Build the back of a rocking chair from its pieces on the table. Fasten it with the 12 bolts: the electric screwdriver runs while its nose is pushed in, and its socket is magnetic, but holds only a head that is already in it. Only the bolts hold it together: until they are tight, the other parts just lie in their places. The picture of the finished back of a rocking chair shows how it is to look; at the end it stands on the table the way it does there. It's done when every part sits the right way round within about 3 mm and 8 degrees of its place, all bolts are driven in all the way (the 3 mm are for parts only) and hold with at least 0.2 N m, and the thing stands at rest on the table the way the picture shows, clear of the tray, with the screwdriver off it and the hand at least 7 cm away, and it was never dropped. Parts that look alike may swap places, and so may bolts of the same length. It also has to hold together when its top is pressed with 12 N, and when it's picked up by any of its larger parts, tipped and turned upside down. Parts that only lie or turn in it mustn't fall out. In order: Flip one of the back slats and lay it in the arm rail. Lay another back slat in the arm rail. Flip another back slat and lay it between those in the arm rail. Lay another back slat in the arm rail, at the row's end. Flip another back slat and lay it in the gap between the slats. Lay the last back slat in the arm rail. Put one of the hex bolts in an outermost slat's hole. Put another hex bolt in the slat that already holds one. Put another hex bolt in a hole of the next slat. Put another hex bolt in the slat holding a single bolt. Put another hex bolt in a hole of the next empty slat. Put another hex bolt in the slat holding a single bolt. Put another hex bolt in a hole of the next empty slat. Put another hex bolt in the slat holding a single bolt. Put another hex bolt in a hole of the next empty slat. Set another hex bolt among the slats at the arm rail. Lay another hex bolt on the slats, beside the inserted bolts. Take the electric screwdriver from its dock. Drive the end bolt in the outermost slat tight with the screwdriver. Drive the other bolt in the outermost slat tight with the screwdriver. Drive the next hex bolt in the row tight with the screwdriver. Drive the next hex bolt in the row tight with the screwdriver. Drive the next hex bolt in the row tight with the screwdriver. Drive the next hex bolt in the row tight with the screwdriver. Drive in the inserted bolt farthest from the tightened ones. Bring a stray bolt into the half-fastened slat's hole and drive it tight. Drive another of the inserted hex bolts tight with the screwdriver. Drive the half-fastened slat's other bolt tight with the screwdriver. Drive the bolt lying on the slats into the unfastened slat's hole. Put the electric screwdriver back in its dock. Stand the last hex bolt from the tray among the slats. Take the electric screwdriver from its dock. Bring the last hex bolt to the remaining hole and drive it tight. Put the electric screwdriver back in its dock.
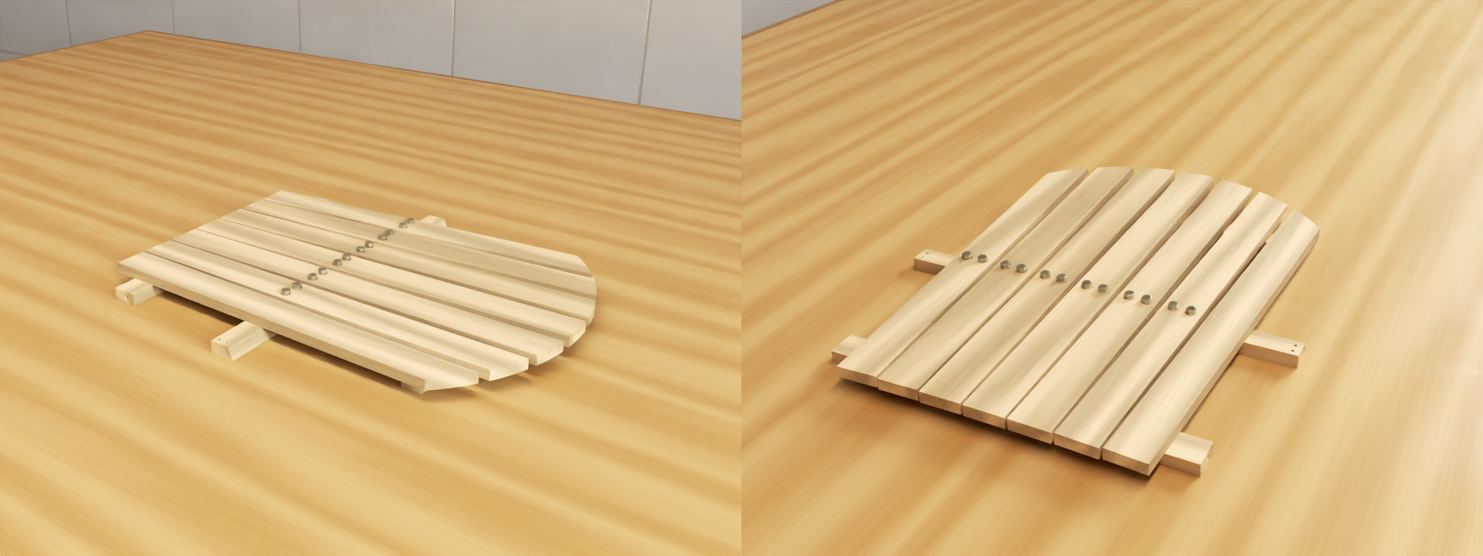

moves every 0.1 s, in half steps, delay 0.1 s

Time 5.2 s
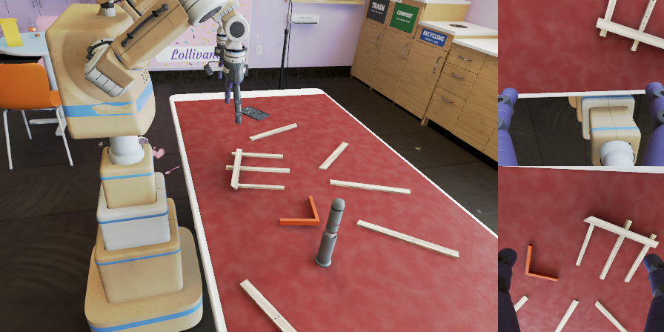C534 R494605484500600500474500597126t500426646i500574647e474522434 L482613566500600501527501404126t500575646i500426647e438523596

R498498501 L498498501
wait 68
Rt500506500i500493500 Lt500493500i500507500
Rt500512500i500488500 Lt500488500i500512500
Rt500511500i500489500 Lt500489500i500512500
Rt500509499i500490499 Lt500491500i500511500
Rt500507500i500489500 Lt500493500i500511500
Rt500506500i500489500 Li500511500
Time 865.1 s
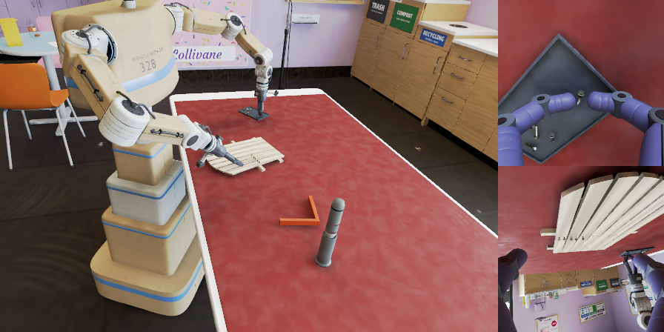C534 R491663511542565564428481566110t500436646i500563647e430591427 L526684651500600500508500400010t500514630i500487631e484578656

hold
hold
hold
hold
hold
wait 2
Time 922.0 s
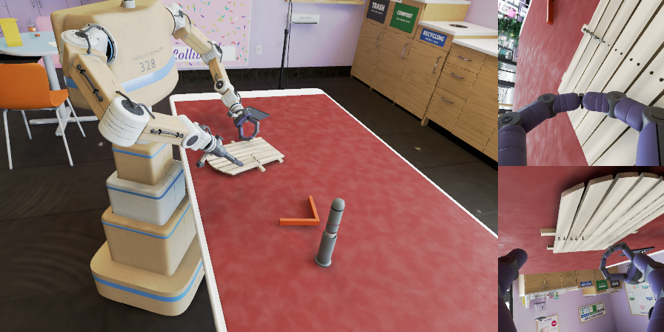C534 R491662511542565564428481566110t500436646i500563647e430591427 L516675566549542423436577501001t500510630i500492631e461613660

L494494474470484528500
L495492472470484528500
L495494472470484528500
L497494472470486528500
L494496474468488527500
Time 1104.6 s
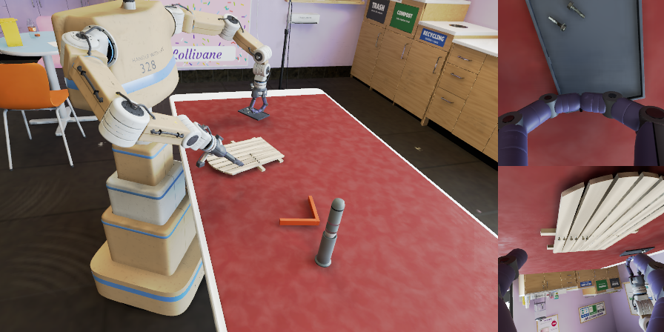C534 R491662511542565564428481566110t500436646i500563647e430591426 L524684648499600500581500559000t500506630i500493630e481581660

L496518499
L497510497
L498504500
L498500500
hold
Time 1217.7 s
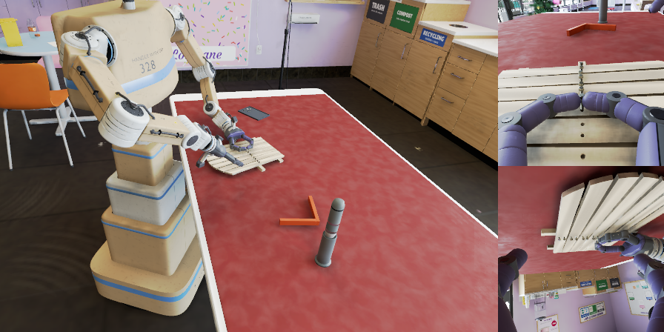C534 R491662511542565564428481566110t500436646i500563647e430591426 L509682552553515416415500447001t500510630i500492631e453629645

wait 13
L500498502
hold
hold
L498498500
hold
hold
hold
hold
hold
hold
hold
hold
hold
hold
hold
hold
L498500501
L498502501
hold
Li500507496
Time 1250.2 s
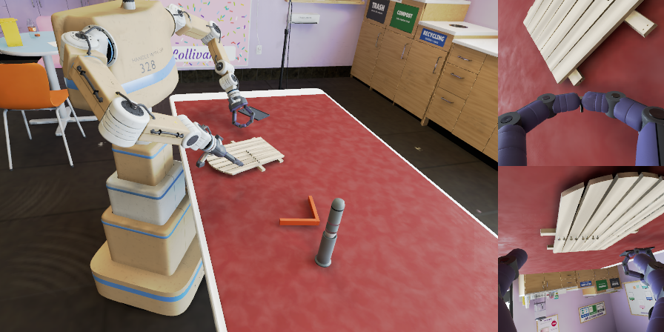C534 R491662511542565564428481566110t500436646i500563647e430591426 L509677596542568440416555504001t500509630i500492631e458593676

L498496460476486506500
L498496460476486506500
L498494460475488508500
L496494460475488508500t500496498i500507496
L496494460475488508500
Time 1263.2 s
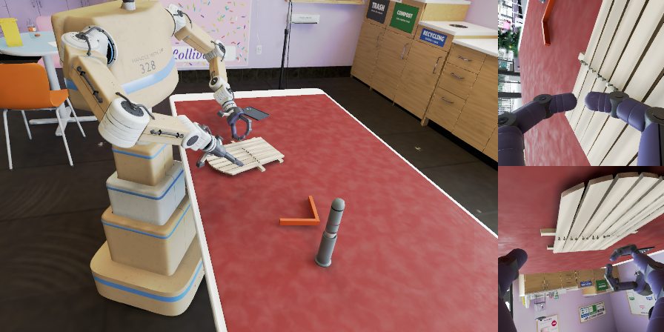C534 R491662511542565564428481566110t500436646i500563647e430591426 L507669557546548425450584523006t500512630i500489630e467610659

L496486499552546449500
L498486500552548451500e536464487
L498488500551550455500
L499488498551552455500
L498490500550554457500
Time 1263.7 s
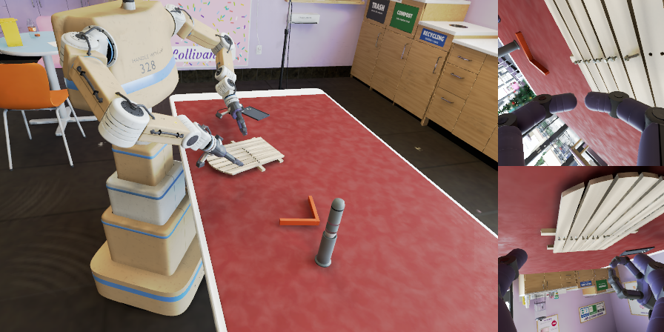C534 R491662511542565564428481566110t500436646i500563647e430591426 L508666557542560432503574568006t500512630i500489630e475601657

L498490500550556459500
L498492500548560458500
L498494500547562462500
L498496500544562464500e537460460
L498496500544564466500
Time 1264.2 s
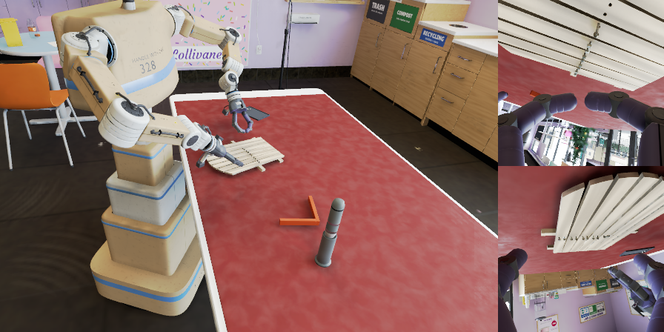C534 R491662511542565564428481566110t500436646i500563647e430591426 L507664557534575443569521569006t500512630i500489630e484592651

L498498500543566468500
L498500500543568470500
L498502500541570469500
L499502498540572473500
L498504500537572474500e522464446
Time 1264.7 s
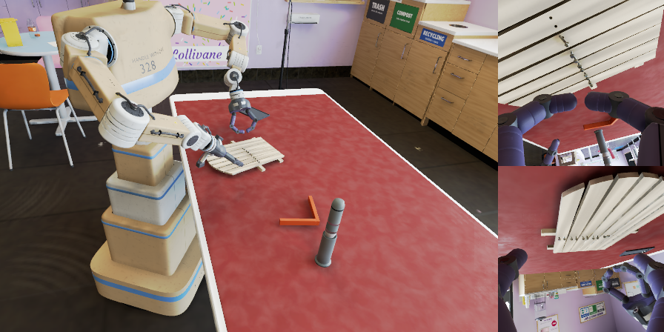C534 R491662511542565564428481566110t500436646i500563647e430591426 L507665557527585455596477515006t500512630i500489630e491583640

L498506500537574476500
L498508501536576478500
L498508501534576482500
L498508500531578483500
L498510500531580485500
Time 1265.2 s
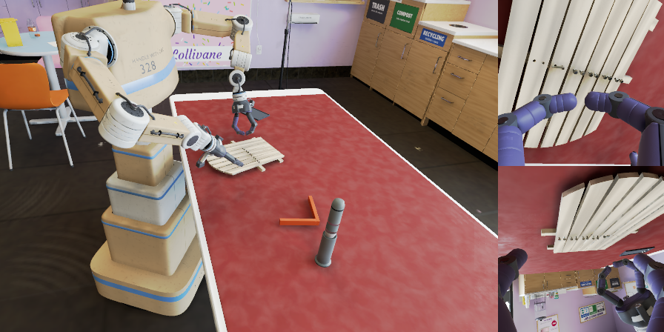C534 R491662511542565564428481566110t500436646i500563647e430591426 L507667557520593468575465443006t500512630i500489630e496575628

L498514500530580489500
L498512500527582490500e503478441
L496512499525580492500
L498514500524582494500
L498516501523582498500e497502448
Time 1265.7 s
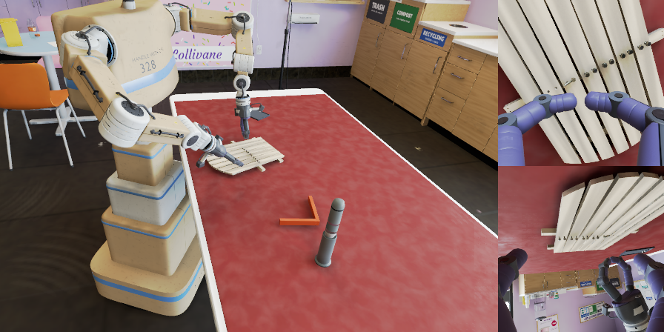C534 R491662511542565564428481566110t500436646i500563647e430591426 L506671557511598482510481402006t500512630i500489630e497570614

L500514500521584499500
L498514500518578502500
L498512500516570502500e491510454
L498512501512558503500e492520467
L498508501508540502500
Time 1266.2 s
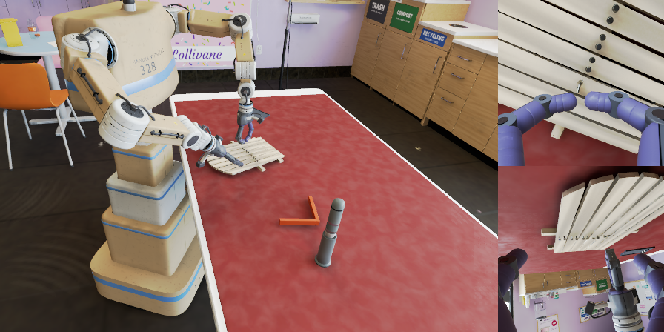C534 R491662511542565564428481566110t500436646i500563647e430592426 L506676558503600496442498418006t500512630i500489630e495570601

L498504501506522501500
L498502501502510500500
hold
hold
L498496501500500500500
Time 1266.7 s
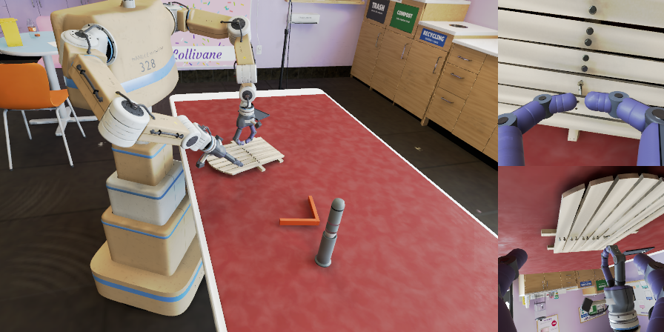C534 R491663511542565564428481566110t500436646i500563647e430591427 L506678558500600500427500432006t500512630i500489630e494572597

hold
hold
hold
hold
hold
hold
hold
hold
L499498504
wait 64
L498504501
L498518501
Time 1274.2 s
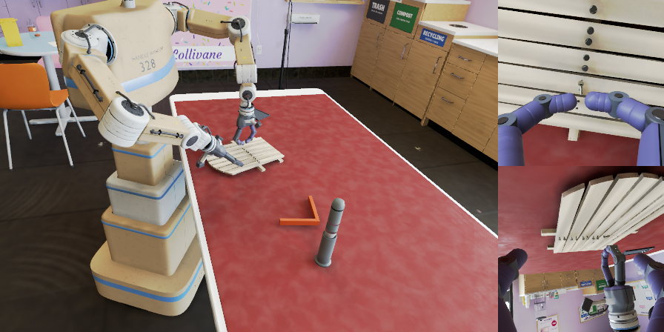C534 R491662511542565564428481566110t500436646i500563647e430591427 L506678558500600500427500432006t500512630i500489630e494572597

L498526501
L498526501
L498520501
L497516503
L499510504
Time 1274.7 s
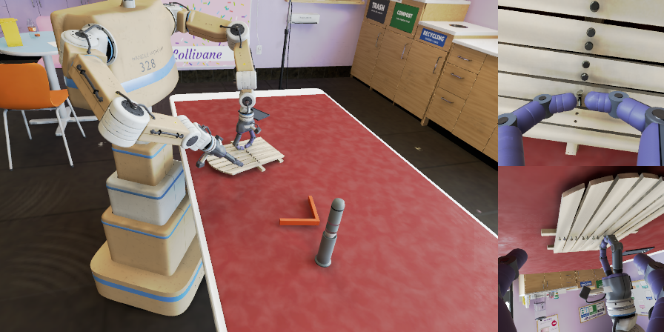C534 R491662511542565564428481566110t500436646i500563647e430591427 L506684558500600500427500432006t500512630i500489630e493576596

hold
hold
hold
hold
hold
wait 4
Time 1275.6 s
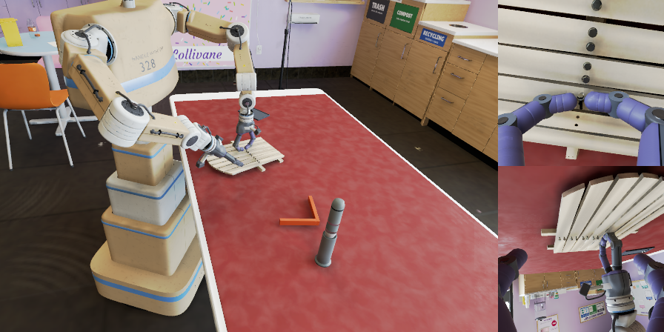C534 R491662511542565564428481566110t500436646i500563647e430591427 L506686558500600500427500432006t500512630i500489630e493578596

hold
hold
hold
hold
Lt500498500i500501500
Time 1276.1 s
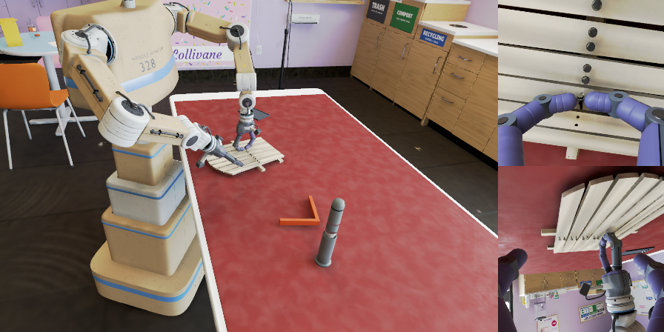C534 R491662511542565564428481566110t500436646i500563647e430591427 L506686558500600500427500432006t500512630i500489630e493578596

Lt500494500i500505500
hold
Lt500495500i500505500
Lt500499499i500503499
Lt500499498i500503498
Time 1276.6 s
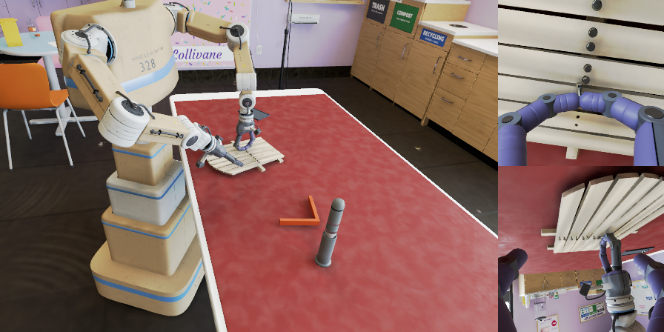C534 R491662511542565564428481566110t500436646i500563647e430591427 L506685558500600500427500432000t500506630i500492631e493578596

Li500504498
Lt500498499
hold
hold
hold
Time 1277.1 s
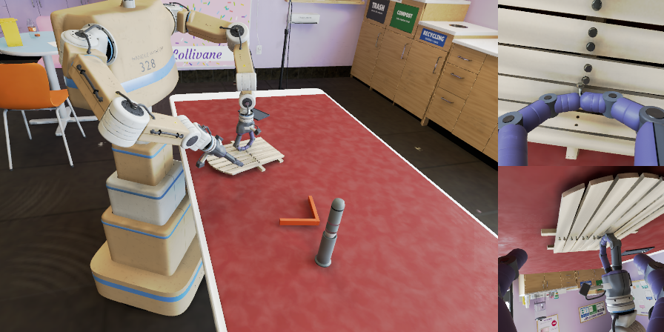C534 R491662511542565564428481566110t500436646i500563647e430591427 L506686558500600500427500432000t500506630i500493630e493578596

hold
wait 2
Li500502499
Lt500499500i500501500
Lt500501500i500499500
Lt500504500i500496500
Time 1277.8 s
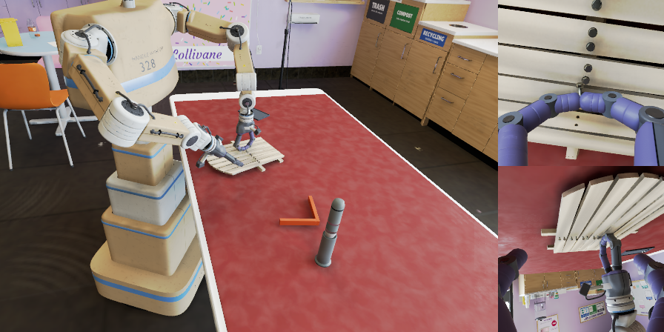C534 R491662511542565564428481566110t500436646i500563647e430591427 L506686558500600500427500432000t500506630i500493631e493578596

Lt500505500i500495500
Lt500504500
Lt500503500
hold
hold
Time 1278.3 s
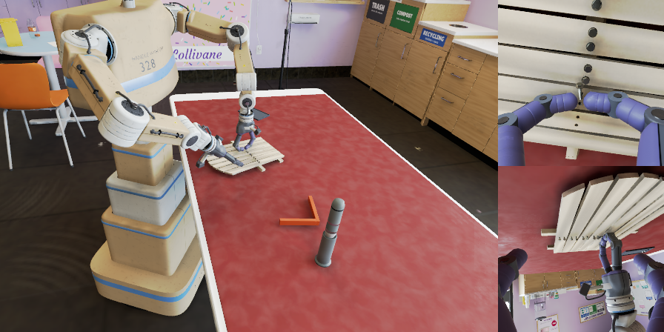C534 R491662511542565564428481566110t500436646i500563647e430591427 L506686558500600500427500432006t500511630i500489631e493578596

hold
L498490501
L498466501
L498448501
L498462501
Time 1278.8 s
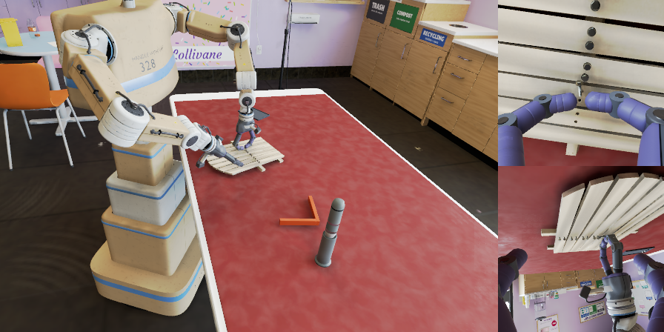C534 R491663511542565564428481566110t500436646i500563647e430591427 L506684558500600500427500432007t500512630i500489631e493575596

L498482501
hold
hold
hold
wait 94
L500502500
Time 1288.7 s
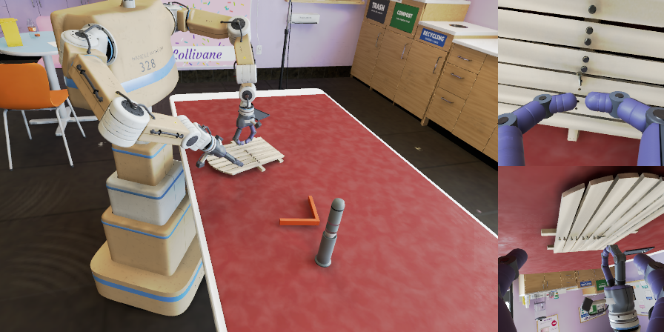C534 R491662511542565564428481566110t500436646i500563647e430591427 L506678558500600500427500432007t500512630i500489631e494572597

L500508500500498500500
L500514498500496500500
L500520498500494500500
L502522499500494498500
L500522498
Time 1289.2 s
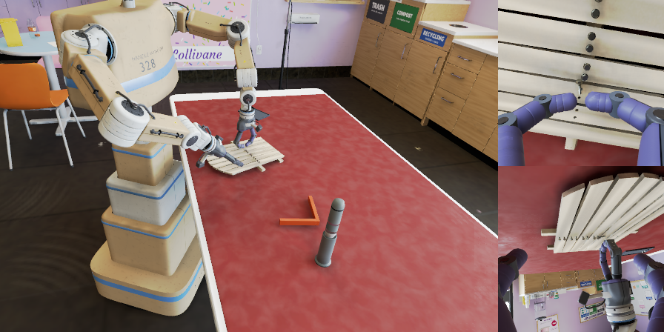C534 R491662511542565564428481566110t500436646i500563647e430591427 L506682557500600501429500429007t500512630i500489631e493575596

L500514500
L500508502
L499504504
hold
hold
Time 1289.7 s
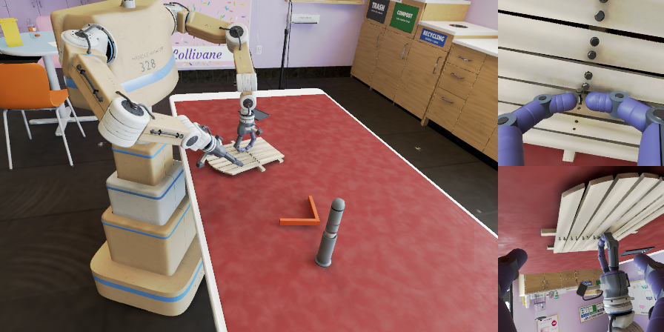C534 R491662511542565564428481566110t500436646i500563647e430591427 L507686557501600501430501429007t500512630i500489631e492578594

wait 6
L498498501
hold
hold
L498500501
hold
hold
hold
Lt500500501
hold
hold
Lt500501501
hold
Lt500497501i500503501
Lt500496500i500505500
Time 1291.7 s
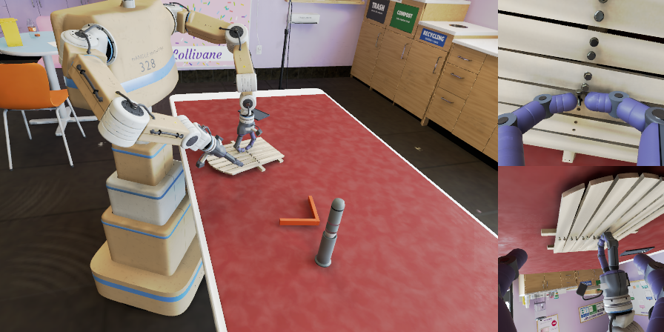C534 R491662511542565564428481566110t500436646i500563647e430591427 L507686556501600501430501429006t500512630i500489630e492578594

Lt500496500
Lt500502500i500505500
Lt500499499i500502499
Lt500497498i500505497
Lt500495498i500505497
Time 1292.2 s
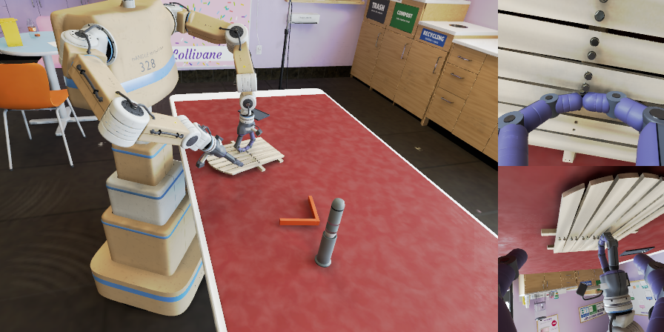C534 R491663511542565564428481566110t500436646i500563647e430591427 L507686557501600501430501429000t500509629i500494630e492578594

hold
Lt500498500i500503499
hold
hold
L498494501t500498499
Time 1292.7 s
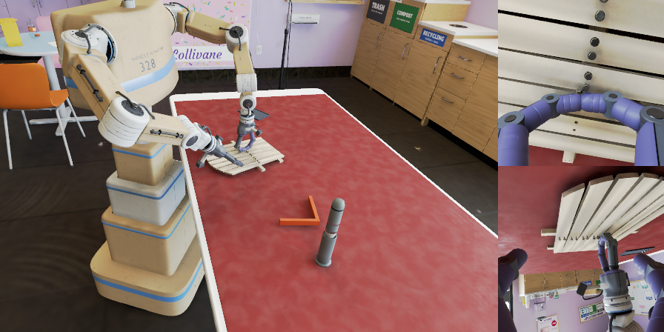C534 R491662511542565564428481566110t500436646i500563647e430591427 L507686557501600501430501429000t500506629i500495629e492578594

L498492501t500497499i500504498
L497488503i500505498
L497486505
L497482505
L497478505t500496498i500505497
